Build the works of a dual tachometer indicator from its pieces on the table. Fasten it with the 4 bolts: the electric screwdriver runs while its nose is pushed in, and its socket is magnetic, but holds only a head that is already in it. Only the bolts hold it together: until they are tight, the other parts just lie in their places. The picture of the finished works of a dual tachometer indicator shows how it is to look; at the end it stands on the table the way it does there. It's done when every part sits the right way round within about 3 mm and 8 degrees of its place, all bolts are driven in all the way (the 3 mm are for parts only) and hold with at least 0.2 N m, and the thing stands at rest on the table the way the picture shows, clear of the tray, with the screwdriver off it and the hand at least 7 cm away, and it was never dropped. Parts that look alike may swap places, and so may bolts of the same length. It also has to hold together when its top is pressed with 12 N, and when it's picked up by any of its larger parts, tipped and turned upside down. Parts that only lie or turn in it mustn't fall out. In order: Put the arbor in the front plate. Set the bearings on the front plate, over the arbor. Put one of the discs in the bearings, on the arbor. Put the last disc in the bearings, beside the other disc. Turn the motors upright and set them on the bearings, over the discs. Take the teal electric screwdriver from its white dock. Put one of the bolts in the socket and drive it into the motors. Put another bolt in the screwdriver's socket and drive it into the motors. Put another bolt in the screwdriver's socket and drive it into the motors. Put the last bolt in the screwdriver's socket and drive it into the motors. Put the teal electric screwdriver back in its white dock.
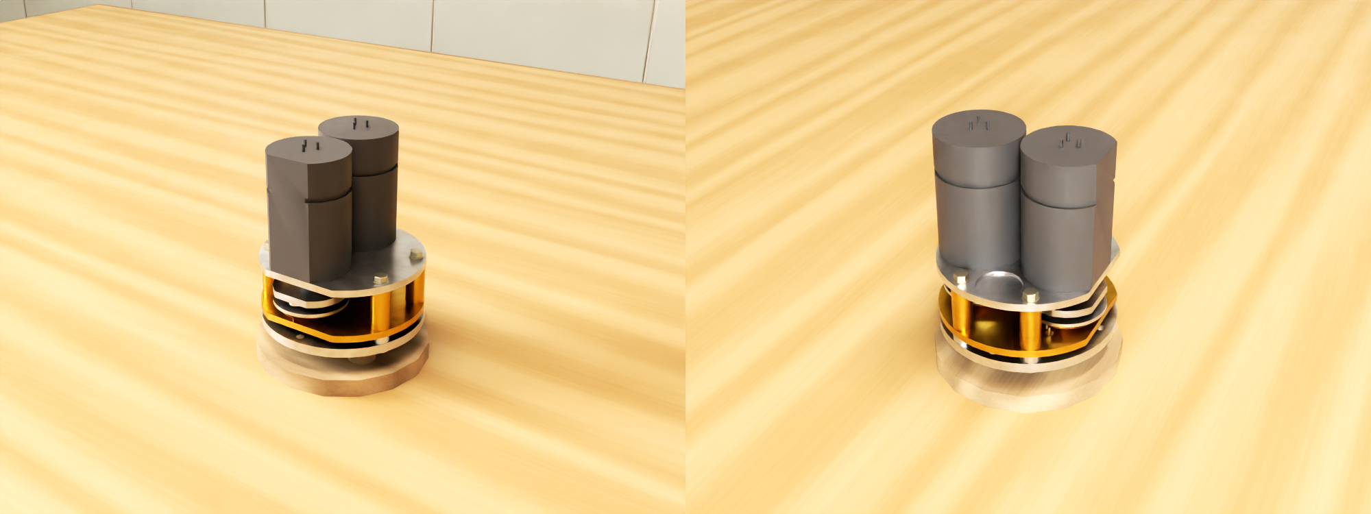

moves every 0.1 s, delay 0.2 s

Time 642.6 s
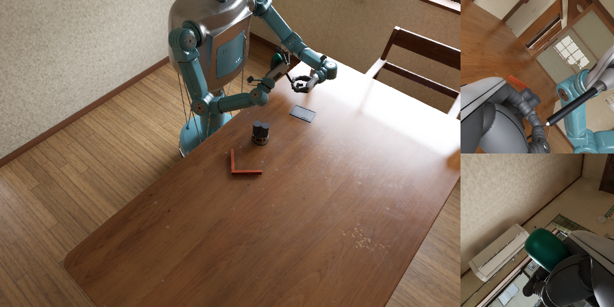C552 R554727568501454589587457477000t512551619i520536618m506540575e471791549 L572775567401505509507481598000t517459606i519447608m507455563e583773646

L502497501506500489500
L502497501503497491500
L501498502497490493500
L500500502493485494500
L500499502492484494500
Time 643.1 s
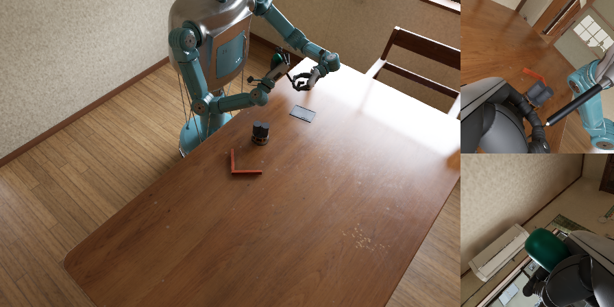C552 R554727568501454589587457477000t512551619i520536618m506540575e471791549 L573775567403522506500472596000t517459606i519447608m507455563e586772651

L500499502491484495500
L499500501491484495500
L499500502491483495500e488512529
L499499501491483495500
L500500502491484495500
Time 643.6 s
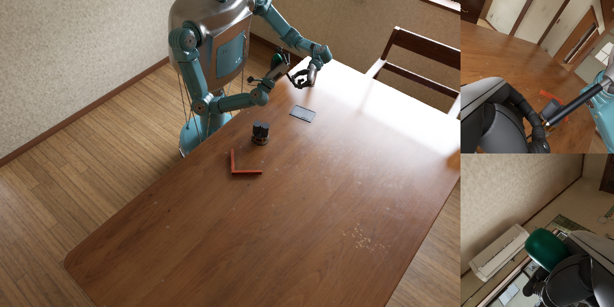C552 R554727568501454589587457477000t512551619i520536618m506540575e471791550 L573775567408531475470488595000t517459606i519447608m507455563e580779666

L499500501491484495500
L499501501492484495500
L499500501491484495500
L499500502491483494500
L498500502491483494500
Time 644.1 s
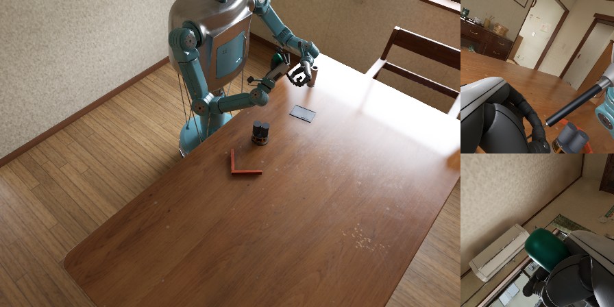C552 R554727568500454589587457477000t512551619i520536618m506540575e471791550 L574775566423533445444507582000t518459606i519447608m507455563e571785678

L498500501491484495500
L498500500491484495500
L498500500491484495500
L498500501491484495500
L499500501493487496500
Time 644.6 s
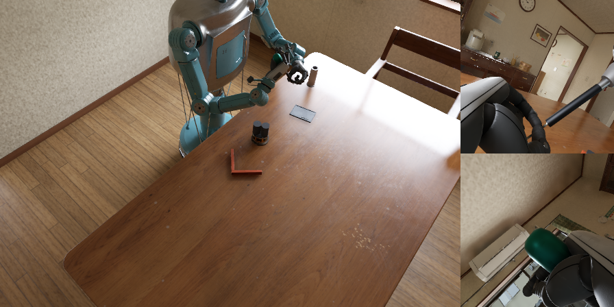C552 R554727568501454589587457477000t512551619i520536618m506540575e471791549 L574774566447528420424525560000t517459606i519447607m507455563e554792682

L500501501
L501501500499498499500
hold
hold
hold
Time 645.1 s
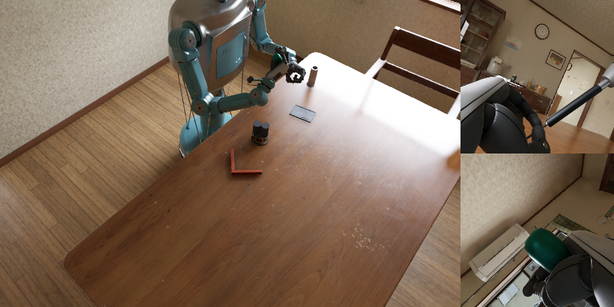C552 R554727568501454589587457477000t512551619i520536618m506540575e471791550 L574774566460524411418533546000t517459606i519447607m507455563e544795681

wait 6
Lt501494497
L499500500
hold
hold
Lt501497498i501503498
Lt500499500i500501500
Lt500501500i500499500
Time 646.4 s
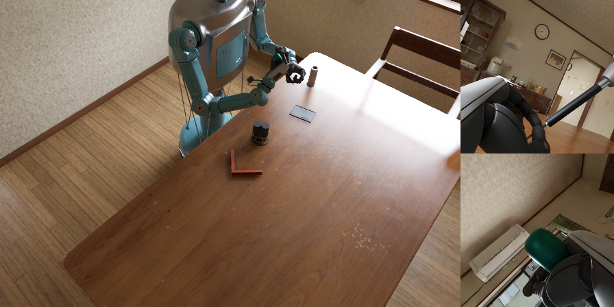C552 R554727568501454589587457477000t512551619i520536618m506540575e471791550 L574774566460524411418533546000t517459606i519447607m507455563e544795681

Lt500502500i500498500
Lt500503500i500497500
Lt500506500i499494500m500501503
Li499494500m500502507
Lt500504500i499496500m500502507
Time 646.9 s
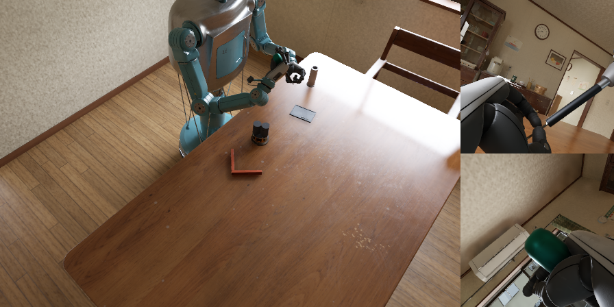C552 R554727568501454589587457477000t512551619i520536618m506540575e471791550 L574774566460524411418533546000t518462606i519444608m507455563e544795681

Lm500501507
Lm500500505
Lt500501500m500500502
Lm500499502
hold
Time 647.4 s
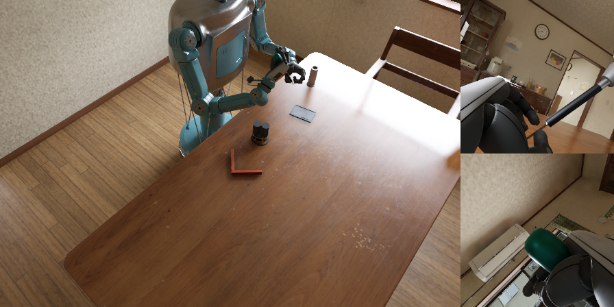C552 R554727568501454589587457477000t512551619i520536618m506540575e471791550 L574774566460524411418533546003t517467606i518440608m507457573e544795681

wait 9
L501499503
L503498506
L505497511
L506497514
L506496515
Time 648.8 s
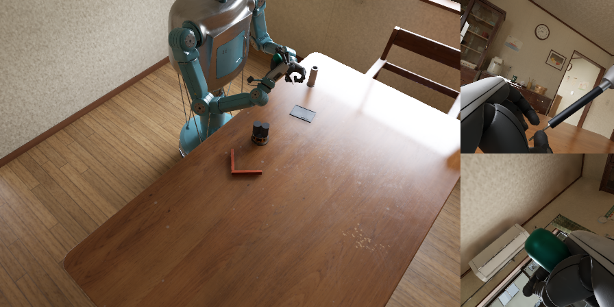C552 R554727568501454589587457477000t512551619i520536618m506540575e471791550 L575774568460524411418533546004t517467606i518440608m507456574e545794684

L506496514
L505497511
L503499507
hold
hold
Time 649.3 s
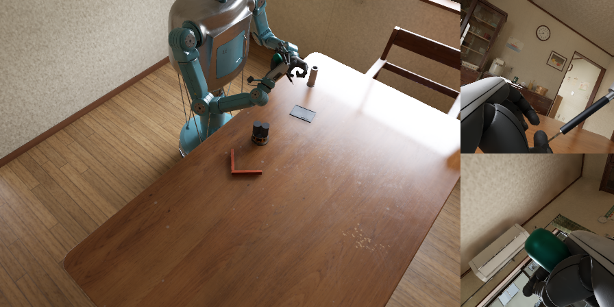C552 R554727568501454589587457477000t512551619i520536618m506540575e471791550 L578772574460524411418533546004t517467606i518440608m507456574e548791691

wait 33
B501499500
B501497500
L500500500 B501496500
B502496500
B503495500
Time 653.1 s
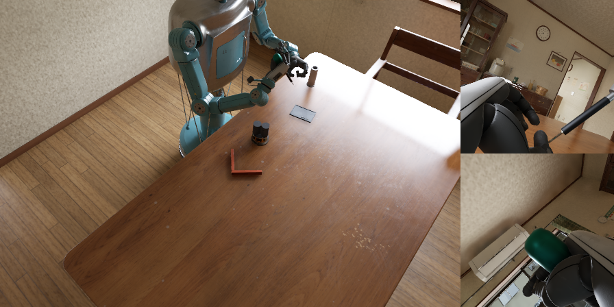C552 R554727567501454589587457477000t512551619i520536618m506540575e471791549 L578772574460524411418533546004t517467606i518440608m507456574e548791690

B503494500
B503494500
B503493500
B503492500
B503492500
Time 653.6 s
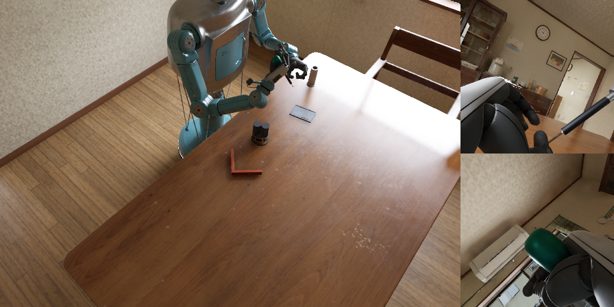C552 R553727564501454589587457477000t512551619i520536618m506540575e470791545 L577772570460524411418533546004t517467606i518440608m507456574e547791686

B504491500
B504491500
B504491500
B505490500
B505490500
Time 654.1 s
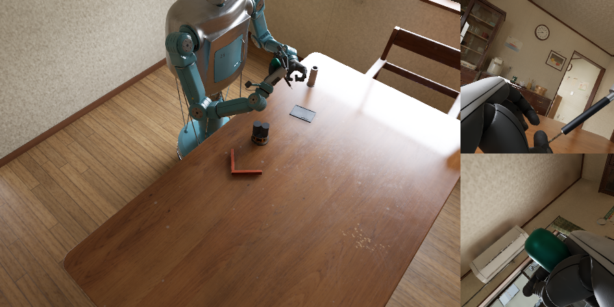C552 R551727559501454589587457477000t512551619i520536618m506540575e468791541 L575772566460524411418533546004t517467606i518440608m507456574e546791683

B504490500
B504491499
B504491499
B504491500
B504491500
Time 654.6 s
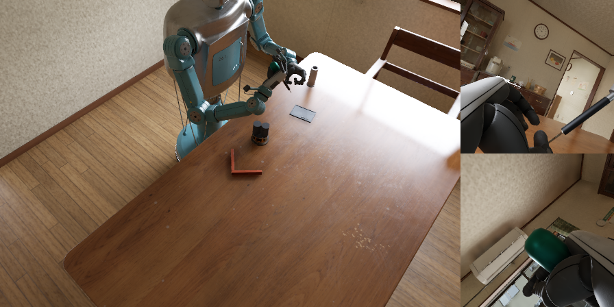C552 R549727553501454589587457477000t512551619i520536618m506540575e466791535 L573772560460524411418533546004t517467606i518440608m507456574e544791676

B504491500
B504491500
B504492500
B503493500
B503494500
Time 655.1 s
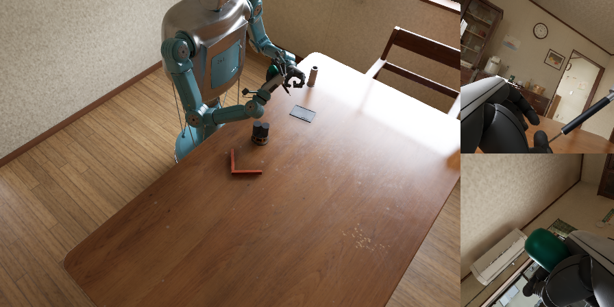C552 R548727548501454589587457477000t512551619i520536618m506540575e465791530 L572772555460524411418533546004t517467606i518440608m507456574e542791671

B502495500
B502495500
B502496500
B502497500
hold
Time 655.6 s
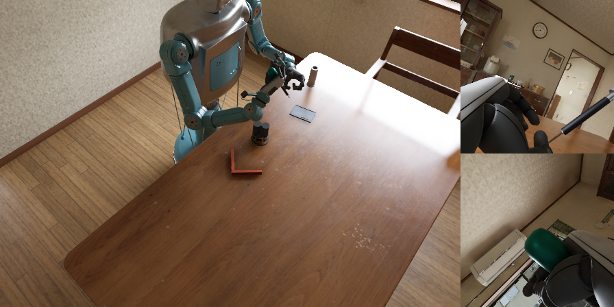C552 R547727545501454589587457477000t512551619i520536618m506540575e464791527 L571772552460524411418533546004t517467606i518440608m507456574e542791668

B500499500
B501497500
B504490500
B508482500
B509481500
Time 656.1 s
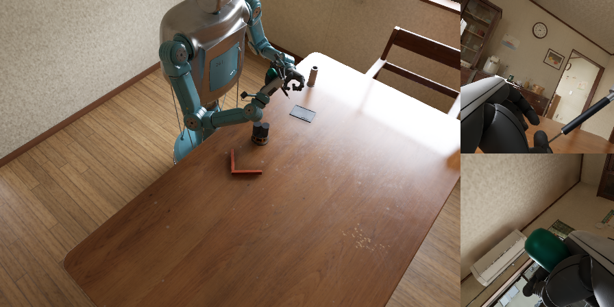C552 R547727544501455589587457477000t512551619i520536618m506540575e463791524 L571772550460524411418533546004t517467606i518440608m507456574e541791666

hold
hold
B499501500
B500499500
B501498500
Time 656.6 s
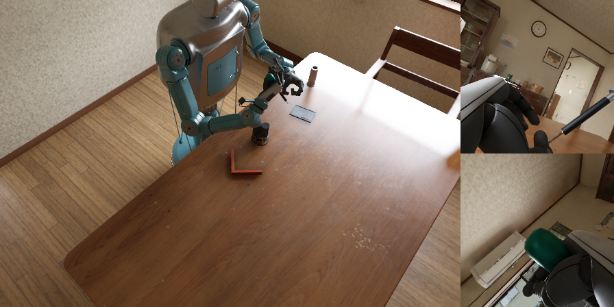C552 R545727538501455589587457477000t512551619i520536618m506540575e462791519 L569772544460524411418533546004t517467606i518440608m507456574e539791660

B502497500
B502497500
B502496500
B502495500
B502495500
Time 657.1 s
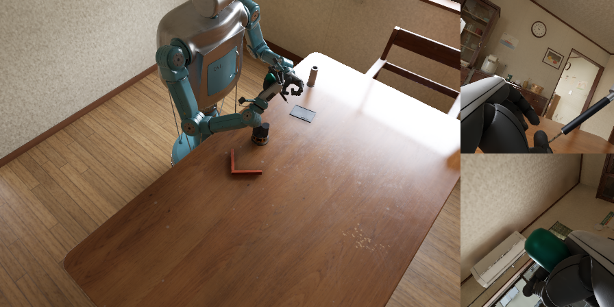C552 R544727536501454589587457477000t512551619i520536618m506540575e461791518 L568772542460524411418533546004t517467606i518440608m507456574e539791659

B502495500
B502494500
B503494500
B503493499
B503493499
